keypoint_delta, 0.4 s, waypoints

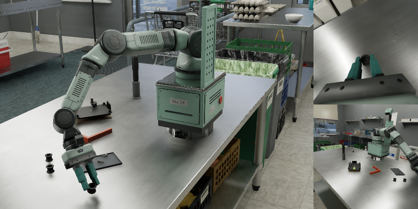R -221 680 1112, 40 78 -48, -77 0 -64, 27. Camera 713, -1 35 94, 100 2 0

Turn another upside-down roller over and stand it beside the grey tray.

R545475494436546568443546573
